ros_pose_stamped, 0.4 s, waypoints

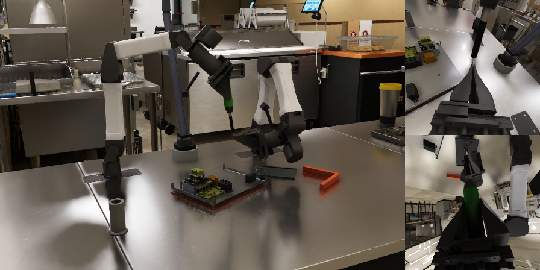R 213 77 1033, 27 69 -67, -93 37 0, 30. L 222 110 889, -29 -93 -22, -96 29 1, 1. Camera 1538 -589 1307, -89 38 -26, 40 92 -2
right_pose: {position: {x: 0.2132, y: 0.0771, z: 1.0326}, orientation: {x: -0.513, y: 0.758, z: 0.227, w: 0.333}}
right_gripper: {position: 0.0304}
left_pose: {position: {x: 0.2221, y: 0.1103, z: 0.8891}, orientation: {x: 0.466, y: -0.627, z: 0.369, w: 0.503}}
left_gripper: {position: 0.0014}

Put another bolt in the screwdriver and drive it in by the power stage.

right_pose: {position: {x: 0.2124, y: 0.0779, z: 1.0293}, orientation: {x: -0.513, y: 0.759, z: 0.225, w: 0.333}}
right_gripper: {position: 0.0203}
left_pose: {position: {x: 0.2222, y: 0.1103, z: 0.8892}, orientation: {x: 0.466, y: -0.627, z: 0.369, w: 0.503}}
left_gripper: {position: 0.0000}
